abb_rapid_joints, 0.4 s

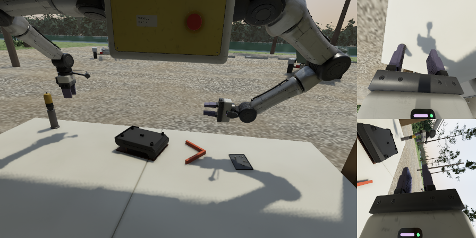R joints 46 57 -116 113 23 39 96, 232 -124 994, 1 100 1, 1 -1 100, 27. L joints 74 88 -113 94 86 -51 114, 333 601 982, 1 -1 -100, -96 -28 0, 54. Torso joints 525. Base. Camera -574 -92 1287, 91 10 -40, 13 -99 3
T_ROB_R: MoveAbsJ [46.3,57.0,-116.1,113.4,22.7,38.8,95.9], vmax, fine, tool0;
T_ROB_R: g_MoveTo 26.5;
T_ROB_L: MoveAbsJ [73.8,87.9,-112.6,94.4,86.3,-51.2,114.2], vmax, fine, tool0;
T_ROB_L: g_MoveTo 53.5;
Set_torso [524.7];
Set_base [0.0,0.0,0.0];

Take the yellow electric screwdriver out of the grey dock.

T_ROB_R: MoveAbsJ [46.4,56.9,-116.2,113.4,22.7,38.8,96.0], vmax, fine, tool0;
T_ROB_L: MoveAbsJ [73.3,86.9,-108.6,76.5,98.5,-55.3,111.0], vmax, fine, tool0;
